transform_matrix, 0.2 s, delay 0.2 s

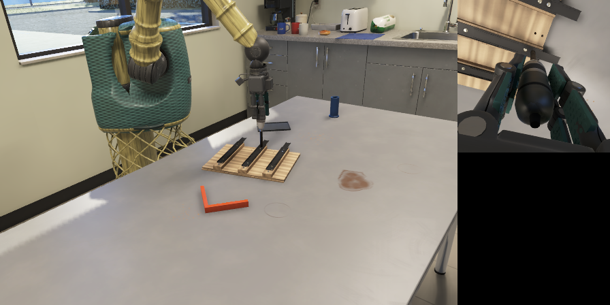R 579 -431 927, 3 2 -100, 24 97 2, 33. Base. Camera 678 -1735 1374, -16 89 -42, 99 15 -6
matrix: -0.969 0.244 0.026 0.579 0.245 0.969 0.018 -0.431 -0.021 0.024 -0.999 0.927; gripper: 0.033
base: 0.000 0.000 0.000

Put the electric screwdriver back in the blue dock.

matrix: -0.969 0.245 0.025 0.578 0.246 0.969 0.021 -0.432 -0.019 0.026 -0.999 0.935; gripper: 0.023
